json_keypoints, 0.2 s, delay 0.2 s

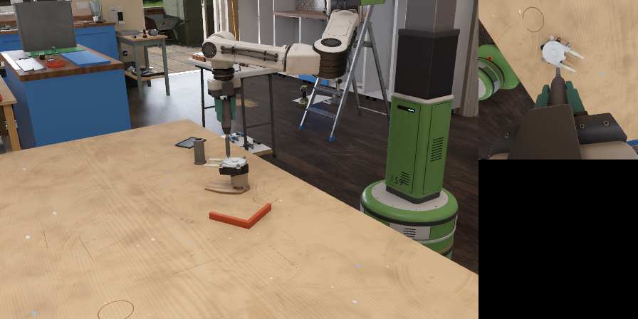R 784 -18 230, -1 0 -100, 99 -16 -1, 32. Base. Camera 1453 1291 645, -45 -82 -36, -87 49 -4
{"arm": {"points": [784.7, -18.2, 350.3, 757.9, -14.0, 230.6, 809.1, -22.2, 230.1]}, "base": [0.0, 0.0, 0.000]}

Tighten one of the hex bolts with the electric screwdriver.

{"arm": {"points": [783.9, -19.0, 345.0, 773.9, -17.3, 225.0, 793.7, -20.5, 225.0]}}
